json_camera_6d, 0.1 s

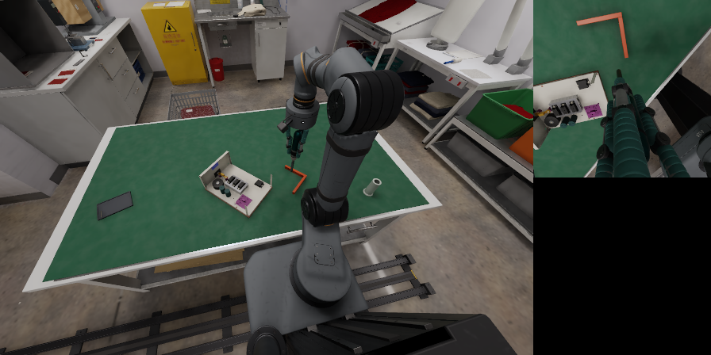R 111 -104 693, 0 60 80, 100 4 -4, 30. Base. Camera 773, 0 -60 -80
{"arm": {"position": [0.111, -0.104, 0.693], "rotation": [0.055, -0.801, 0.597, 0.998, 0.041, -0.037], "gripper": 0.030}, "base": [0.000, 0.000, 0.000]}

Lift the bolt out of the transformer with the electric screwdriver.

{"arm": {"position": [0.059, -0.107, 0.694], "rotation": [0.056, -0.801, 0.596, 0.998, 0.042, -0.036], "gripper": 0.000}, "base": [0.000, 0.000, 0.000]}
